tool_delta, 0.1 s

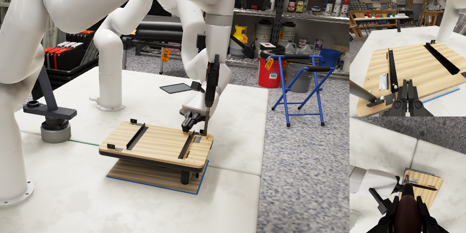R 128 320 1032, -2 100 -3, 0 -3 -100, 34. L 69 492 1057, -46 41 -79, -86 1 51, 2. Camera 610, 2 40 91, 100 -5 0

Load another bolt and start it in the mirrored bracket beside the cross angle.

R501500495501501500466 L497501502500500500498
